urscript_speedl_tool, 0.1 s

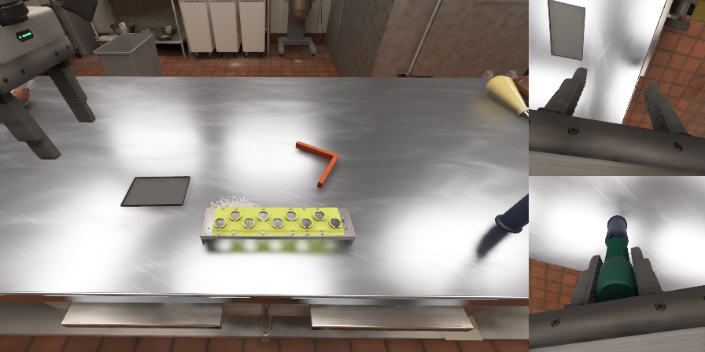R 551 262 300, -2 100 3, 87 0 50, 34. L -253 169 254, 0 100 0, -1 0 -100, 70. Base. Head 0 45. Camera 451, 0 71 71, 100 0 0

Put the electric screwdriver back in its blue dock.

speedl(in_tool([0.000, 0.000, 0.000, 0.00, 0.00, 0.00]), a=5) # right
rq_move(198) # right
speedl(in_tool([0.000, 0.000, 0.000, 0.00, 0.00, 0.00]), a=5) # left
rq_move(93) # left
set_base([0.000, 0.000, 0.00])
set_head([0.00, 0.00])
